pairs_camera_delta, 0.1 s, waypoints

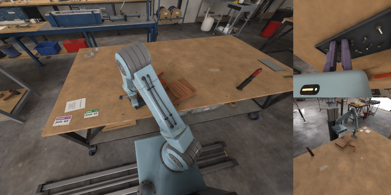R -97 41 798, 6 59 80, -30 -76 58, 11. Base. Camera 675, 0 -61 -79

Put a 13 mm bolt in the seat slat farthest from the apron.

position x=+1 y=+1 z=-1 rotation rx=-0.1 ry=+0.1 rz=+0.0 grip=-5 | base forward=+0 left=+0 turn_left=+0.0
